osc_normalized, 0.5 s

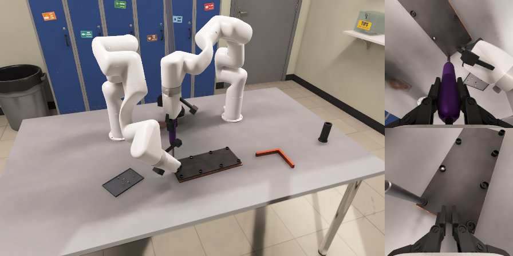R 449 -131 44, -34 58 -74, 86 50 0, 10. L 384 -127 226, 1 0 -100, 82 -57 1, 30. Camera 1318 -363 816, -80 28 -54, 32 95 2

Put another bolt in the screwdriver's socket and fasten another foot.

[0.000, 0.000, 0.000, 0.000, 0.000, 0.000, 0.78, -0.005, -0.004, -0.022, 0.000, 0.000, 0.000, 1.00]
